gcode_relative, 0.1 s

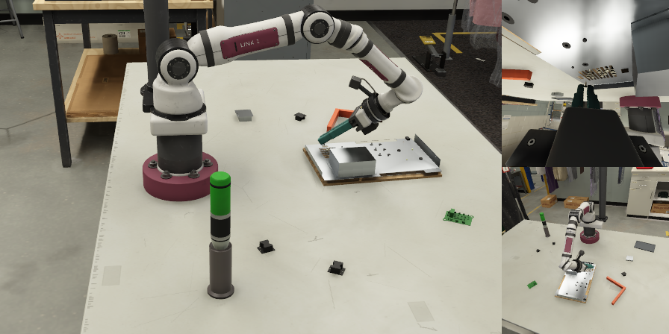R 358 127 801, -68 34 -65, -46 -89 1, 6. Camera 1 -1324 1496, 11 88 -47, 99 -11 2

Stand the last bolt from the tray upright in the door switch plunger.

G91 G1 X0.4 Y-0.3 Z-1.5 A0.0 B0.0 C0.0 S3.5
